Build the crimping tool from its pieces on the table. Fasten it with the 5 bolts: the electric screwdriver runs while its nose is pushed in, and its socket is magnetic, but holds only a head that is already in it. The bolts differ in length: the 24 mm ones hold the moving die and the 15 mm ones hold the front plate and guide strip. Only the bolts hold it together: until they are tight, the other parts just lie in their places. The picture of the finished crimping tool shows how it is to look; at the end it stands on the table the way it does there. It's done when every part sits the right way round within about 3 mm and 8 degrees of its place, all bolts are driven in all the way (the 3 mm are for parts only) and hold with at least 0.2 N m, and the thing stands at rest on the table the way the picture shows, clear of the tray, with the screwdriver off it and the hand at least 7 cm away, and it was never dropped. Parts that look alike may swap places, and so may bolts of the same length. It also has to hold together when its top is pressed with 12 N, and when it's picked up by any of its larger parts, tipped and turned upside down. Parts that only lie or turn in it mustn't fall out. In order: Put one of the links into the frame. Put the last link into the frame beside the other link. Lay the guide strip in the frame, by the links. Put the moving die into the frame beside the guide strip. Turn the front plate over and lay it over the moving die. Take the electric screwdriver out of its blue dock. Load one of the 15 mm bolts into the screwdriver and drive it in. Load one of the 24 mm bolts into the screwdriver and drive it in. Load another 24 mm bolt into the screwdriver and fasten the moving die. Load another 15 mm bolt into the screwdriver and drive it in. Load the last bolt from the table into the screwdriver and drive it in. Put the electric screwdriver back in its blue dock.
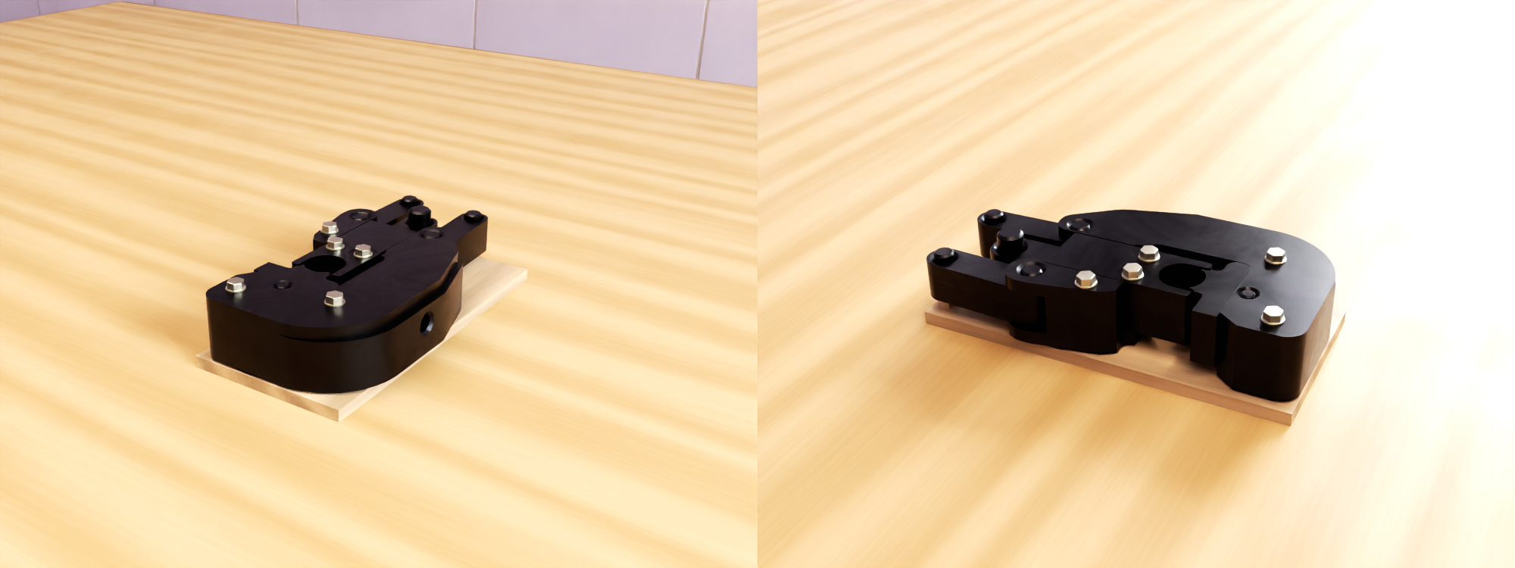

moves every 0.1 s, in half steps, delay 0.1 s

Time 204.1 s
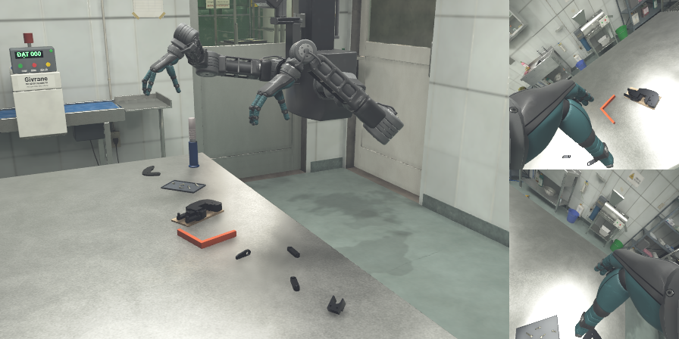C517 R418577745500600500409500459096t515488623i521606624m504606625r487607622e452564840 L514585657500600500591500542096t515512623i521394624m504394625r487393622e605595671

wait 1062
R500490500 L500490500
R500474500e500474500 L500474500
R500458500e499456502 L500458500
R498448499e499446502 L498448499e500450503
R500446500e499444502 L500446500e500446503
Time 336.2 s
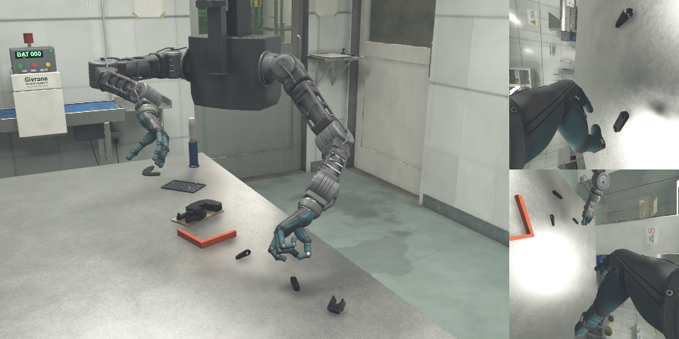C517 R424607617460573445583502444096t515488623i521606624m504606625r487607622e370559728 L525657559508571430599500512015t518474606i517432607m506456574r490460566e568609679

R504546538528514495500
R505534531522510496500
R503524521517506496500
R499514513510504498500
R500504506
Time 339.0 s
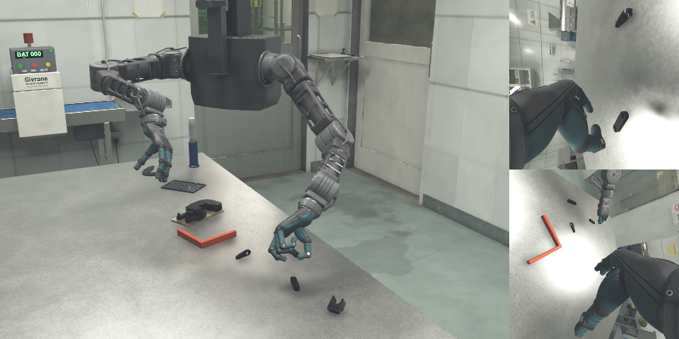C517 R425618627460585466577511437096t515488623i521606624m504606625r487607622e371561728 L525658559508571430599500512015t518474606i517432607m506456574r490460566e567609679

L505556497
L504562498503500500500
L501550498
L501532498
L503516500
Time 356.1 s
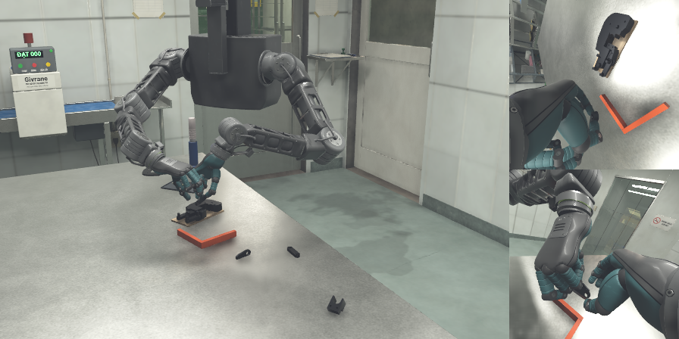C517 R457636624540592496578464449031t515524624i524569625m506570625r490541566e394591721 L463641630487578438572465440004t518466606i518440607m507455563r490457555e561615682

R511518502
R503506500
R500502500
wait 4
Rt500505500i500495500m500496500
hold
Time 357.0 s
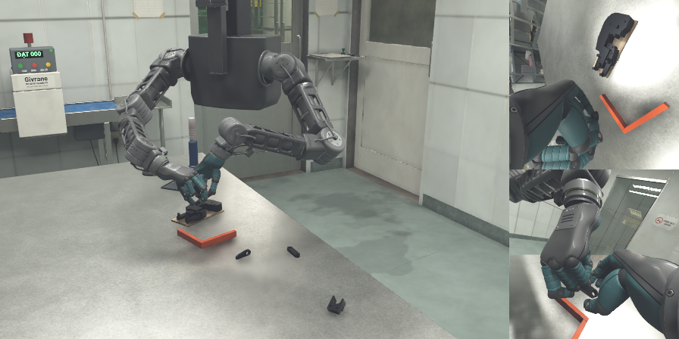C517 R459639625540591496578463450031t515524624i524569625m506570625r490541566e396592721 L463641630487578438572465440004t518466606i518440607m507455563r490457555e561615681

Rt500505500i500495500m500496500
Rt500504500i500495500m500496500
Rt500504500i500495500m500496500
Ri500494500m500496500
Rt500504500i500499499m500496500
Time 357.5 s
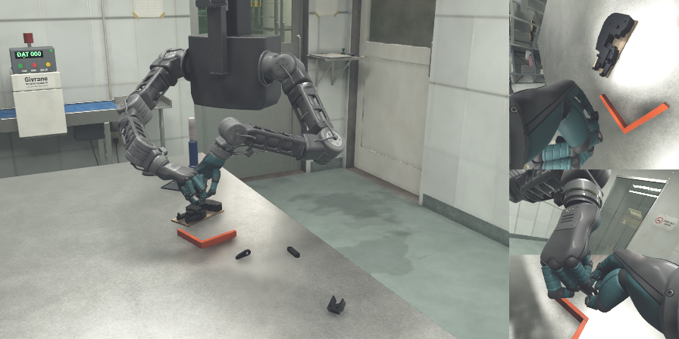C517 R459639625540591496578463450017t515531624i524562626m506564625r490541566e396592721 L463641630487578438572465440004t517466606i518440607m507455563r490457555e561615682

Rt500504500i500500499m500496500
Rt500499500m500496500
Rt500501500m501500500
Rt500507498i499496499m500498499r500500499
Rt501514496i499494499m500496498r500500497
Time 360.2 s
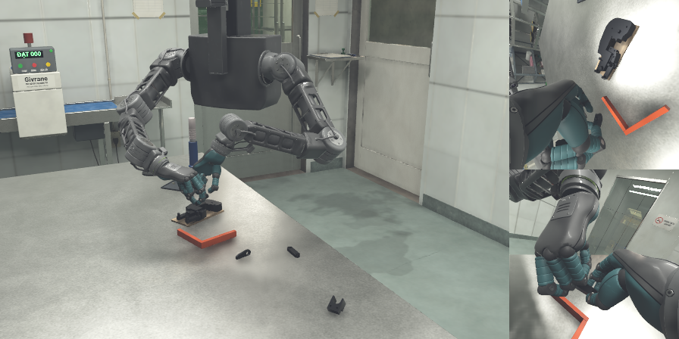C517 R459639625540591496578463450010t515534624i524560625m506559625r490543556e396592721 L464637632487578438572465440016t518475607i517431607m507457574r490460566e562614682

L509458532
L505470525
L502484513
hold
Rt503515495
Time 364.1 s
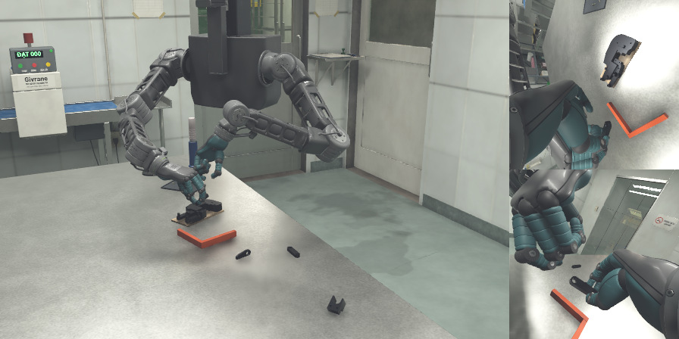C517 R459639625540591496578463450010t515534624i524560625m507559625r490543556e396592721 L466629639487578438572465440016t518475607i517431607m507457574r490460566e565612681

Rm499492496
hold
Ri499493498
hold
hold
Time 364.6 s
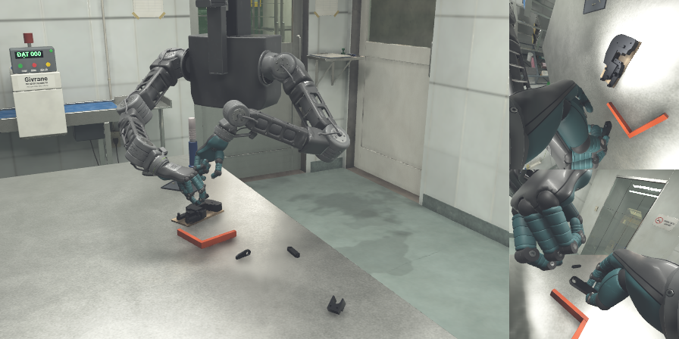C517 R459639625540591496578463450010t515534624i524560625m507559625r490543556e396592721 L466629639487578438572465440016t518475607i517431607m507457574r490460566e565612681

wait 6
Rt502515495
hold
hold
Rm499493497
hold
hold
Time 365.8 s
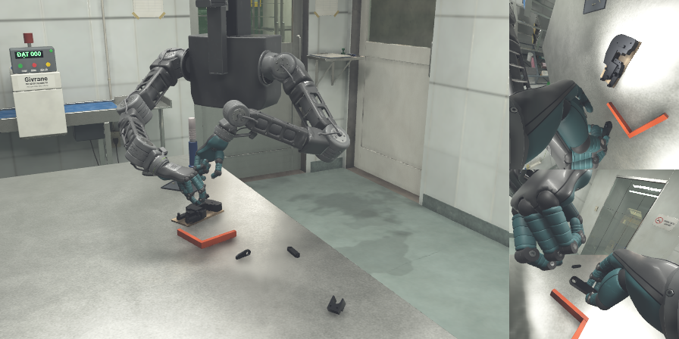C517 R459639625540591496578463450010t516534624i524560625m506559625r490543556e396592721 L466629639487578438572465440016t518475607i517431607m507457574r490460566e565612681

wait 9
Ri498492497
hold
hold
hold
R495506514502502504500 L505500497
R488512532502504513500 L514500493
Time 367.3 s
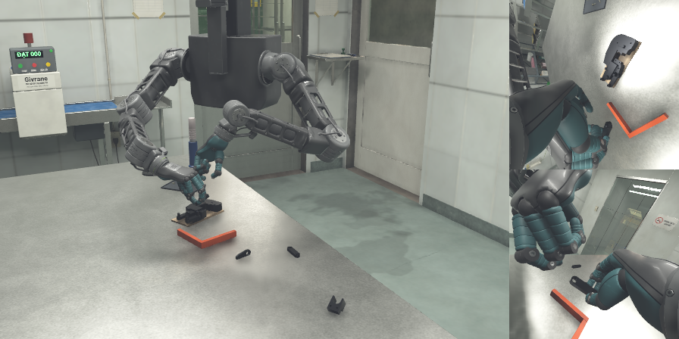C517 R459639625540591496578463450010t516534624i524560625m506559625r490543556e396592721 L466629639487578438572465440016t518475607i517431607m507457574r490460566e565612681

R480522554504508520500 L521500492
R475528574506510527500t501515495 L526500488
R472536584506512529500 L533500484e521492510
R473538583506512532500 L536502483
R474542575506512529500 L532504485
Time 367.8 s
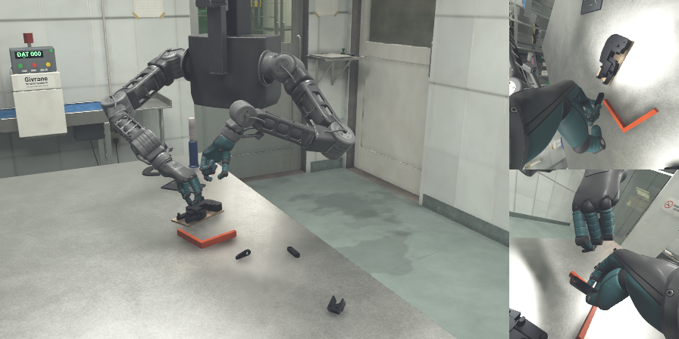C517 R452647643518598497579484441010t515534624i524560625m506559625r490543556e374587732 L473629635487578439572465440016t518475607i517431607m507457574r490460566e571610683

R479542564507510525500 L527502484
R486542543507506517500e486488507 L520500486
R494540519503502508500 L515498489
R499526504
R502508501500500500500
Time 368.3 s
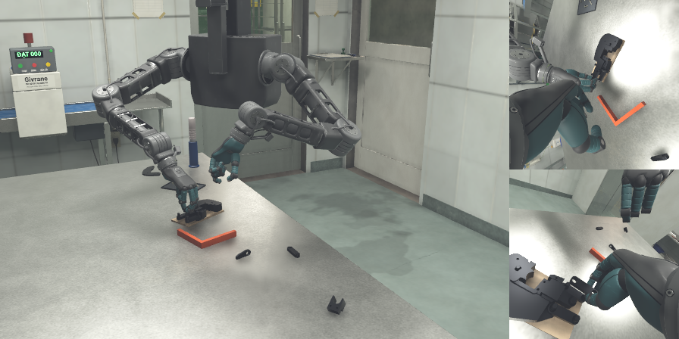C517 R447658655501600501577500436010t515534624i524560625m506559625r490543556e370584734 L478629632487578439572465440016t518475607i517431607m507457574r490460566e575608684

L500500500
hold
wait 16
Rt501515495
hold
Ri499493498
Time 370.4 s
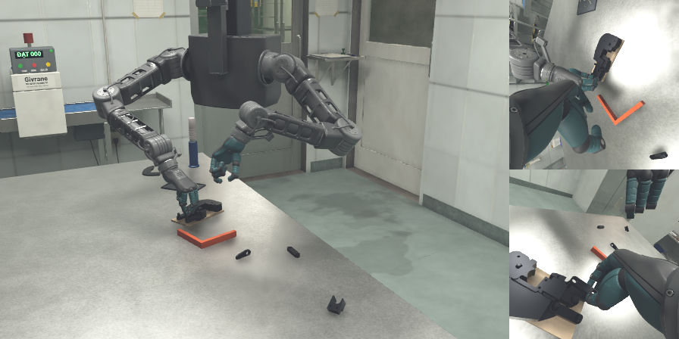C517 R447659655501600501577500436010t515534624i524560625m506559625r490543556e371585734 L479629632487578438572465440016t518475607i517431607m507457574r490460566e575608684

hold
hold
hold
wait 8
Ri499492497
hold
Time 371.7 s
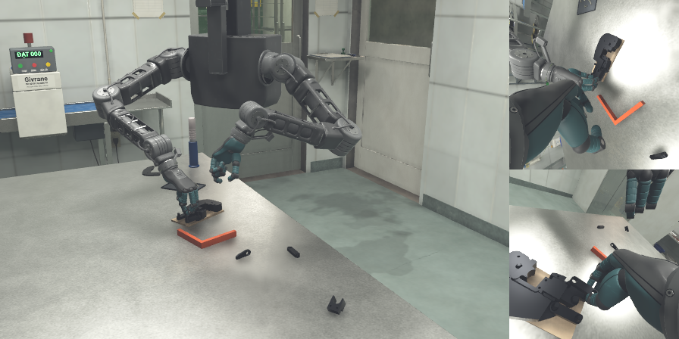C517 R447659655501600501577500436010t515534624i524560625m506559625r490543556e371585734 L479629632487578438572465440016t518475607i517431607m507457574r490460566e575608684

hold
hold
hold
Ri498493498
hold
hold
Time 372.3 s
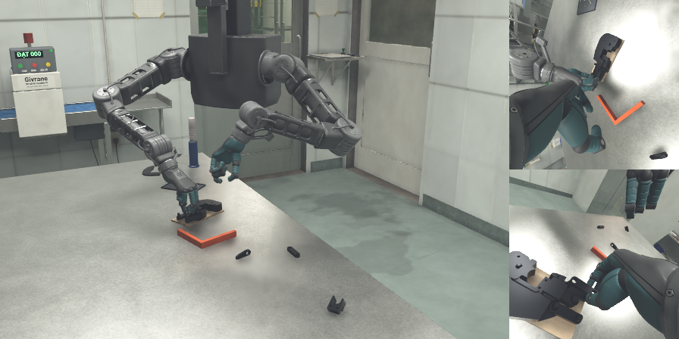C517 R447659655501600501577500436010t515534624i524560625m506559625r490543556e371585734 L479629632487578438572465440016t518475607i517431607m507457574r490460566e575608684

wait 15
Ri499492497
hold
hold
hold
hold
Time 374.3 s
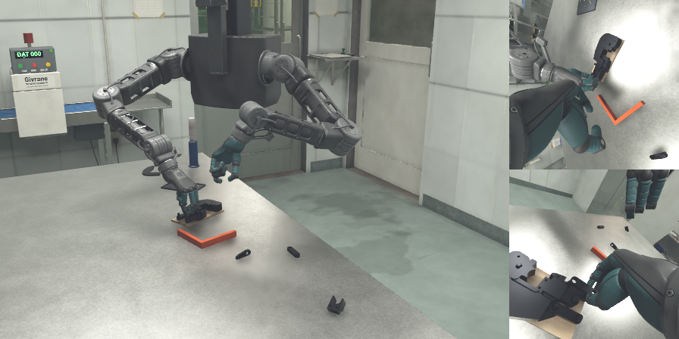C517 R447659655501600501577500436010t515534624i524560625m506559625r490543556e371585734 L479629632487578438572465440016t518475607i517431607m507457574r490460566e575608684

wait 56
R503500500501502508500
R507500504501504520500i499493498
R512498505500506527500
R513498503498506530500
R511500502500506527500
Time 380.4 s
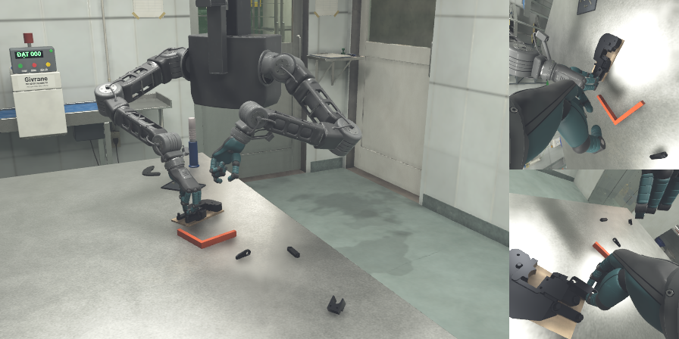C517 R448659656486599501573511433010t515534624i524560625m506559625r490543556e373582730 L479629632487578438572465440016t518475607i517431607m507457574r490460566e575608684

R507502501506504521500
R503504500507502514500
R502502501
R500502503
R499502502500496500500
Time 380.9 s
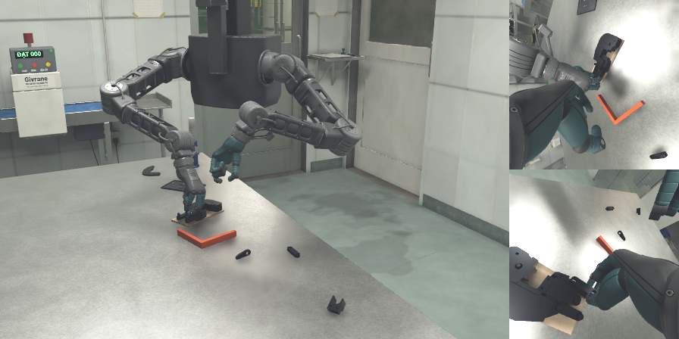C517 R449659656473596505569523432010t515534624i524560625m506559625r490543556e379580725 L479629632487578438572465440016t518475607i517431607m507457574r490460566e575608684

R498502499500494500500
R498500499500492500500
R499500502498492499500
R497498500497492495500e489496506
R496500502491494489500i499492497
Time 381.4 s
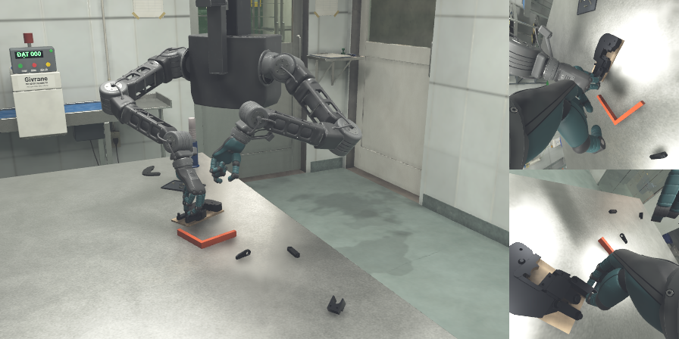C517 R449659656473596502574522436010t515534624i524560625m506559625r490543556e378580725 L479629632487578438572465440016t518475607i517431607m507457574r490460566e575608684

R496500505483498486500
R495500506483500483500
R495502506485500481500
R496506505490500484500
R497506503498498487500
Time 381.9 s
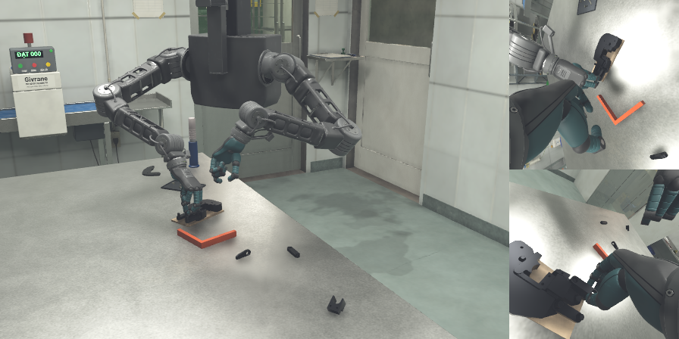C517 R448660656487599489576502435010t515534624i524560625m506559625r490543556e371583732 L479629632487578438572465440016t518475607i517431607m507457574r490460566e575608684

R499506502502498491500
R499506502507500492500
R499506502507500495500
R502506501505500497500
R502504501504500498500
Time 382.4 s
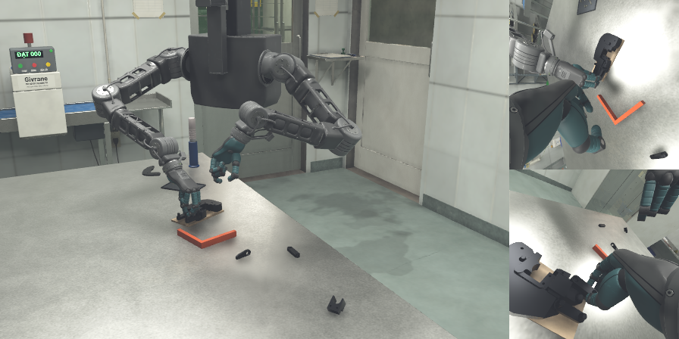C517 R448661656494599492577499436010t515534624i524560625m506559625r490543556e370584734 L479629632487578438572465440016t518475607i517431607m507457574r490460566e575608684

R503502503504498498500
R504502501
R503502500501500498500
R502502501501500498500
R500502503501500498500
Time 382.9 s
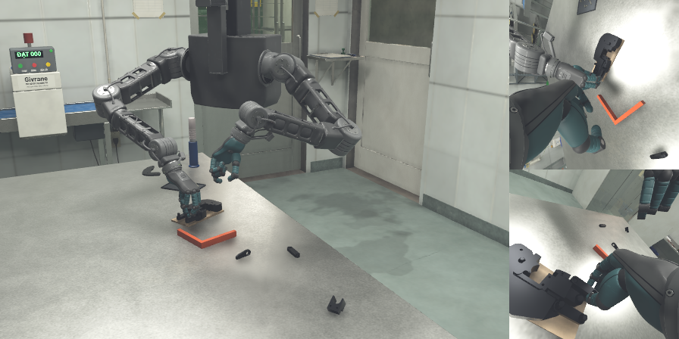C517 R448662656496600494577499436010t515534624i524560625m506559625r490543556e370584734 L479629632487578438572465440016t518475607i517431607m507457574r490460566e575608684

R502502501501500498500
R500502503503500497500
R500504503e501494496
R500506503
R502506501
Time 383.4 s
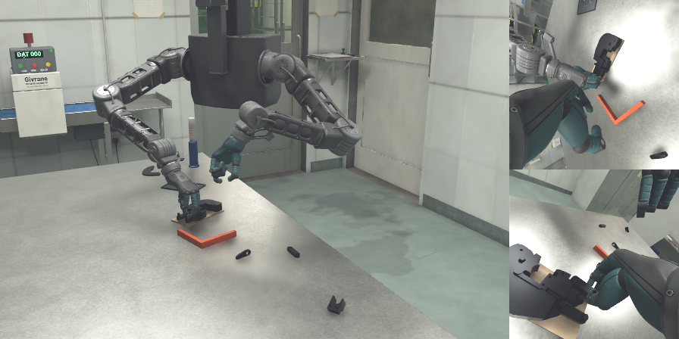C517 R448662656498600495577499436010t515534624i524560625m506559625r490543556e370584734 L479629632487578438572465440016t518475607i517431607m507457574r490460566e575608684

R502508501
R502508501
R502508504
R502510504
R500512503t502515496
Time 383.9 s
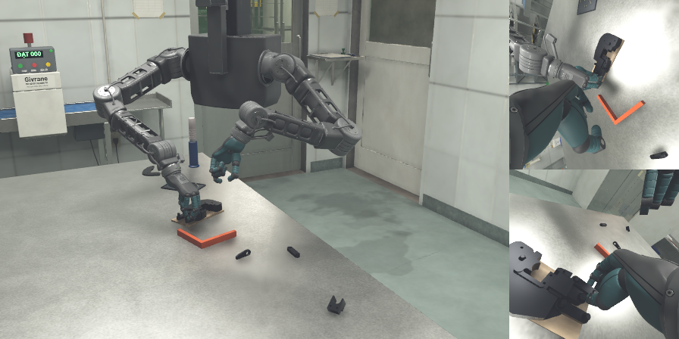C517 R448664656498600495577499436010t515534624i524560625m506559625r490543556e371584733 L479629632487578438572465440016t518475607i517431607m507457574r490460566e575608684

hold
R502500501t503515495
Ri498493498
hold
R500502503
hold
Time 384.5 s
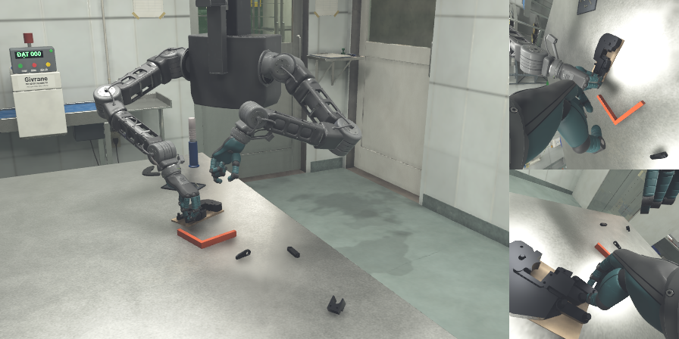C517 R448664656498600495577499436010t515534624i523560625m506559625r490543556e371585733 L479629632487578438572465440016t518475607i517431607m507457574r490460566e575608684

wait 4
R502502504t502510497i499495499m500495498
Rt500503499i500498499m500498499
Rt500499500i500501500m500501500
Rt500498500i500502500m500502500
Ri500502500
hold
Rt502497500i500502500m500502500
Rt502496500i500501500
hold
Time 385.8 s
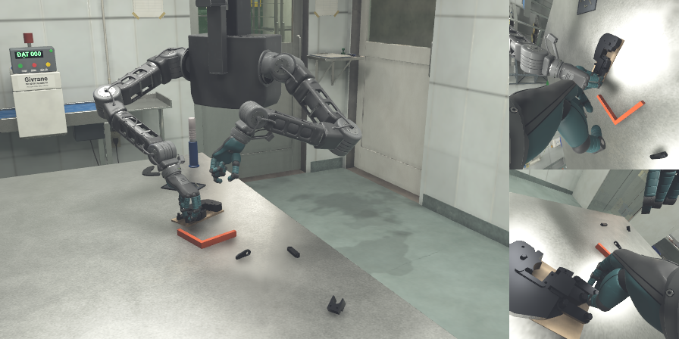C517 R448665656498600495577499436016t513532624i524564625m506563625r490543556e371585733 L479629632487578438572465440016t518475607i517431607m507457574r490460566e575608684

Rt503496501
R500498500t503496501
R500486500
R500470500t503497501
R500458500
R500454500t501500500
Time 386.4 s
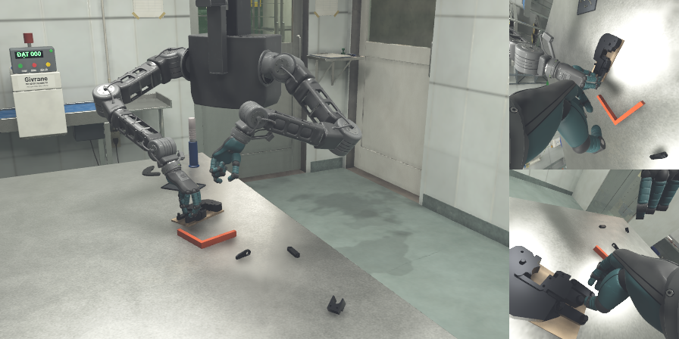C517 R448660656498600495577499436021t516528625i523564625m506564625r490543556e370583733 L479629632487578438572465440016t518475607i517431607m507457574r490460566e575608684

R501460498t499501500r500498504
R500470500t499502500r500499505
R500486500r500499505
Rt499501500r500499505
Rr500499505
